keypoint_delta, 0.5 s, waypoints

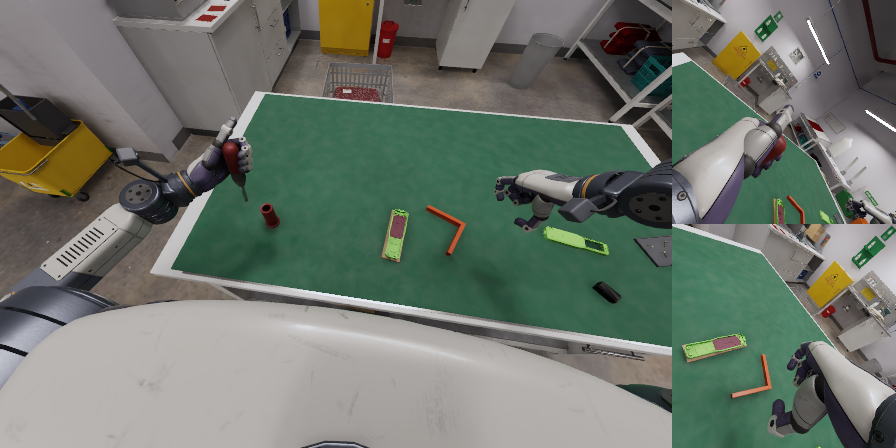R 375 413 270, 0 100 1, -28 -1 96, 30, tips 16 16 107, 16 78 107, 7 43 74, -10 40 66, -21 39 60. L -170 345 365, 100 0 2, 2 0 -100, 0, tips 67 -95 79, 21 -47 87, 5 -42 83, -11 -39 78, -30 -53 80. Base. Head 9 60. Camera 659, 0 87 50, 100 0 0

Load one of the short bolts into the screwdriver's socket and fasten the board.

R501500500498501501498500501i500500500m500500500r500500499l500500500 L500497500500500500500500500t497499501i500501494m500500495r500500497l500500499 B500499500 E499500
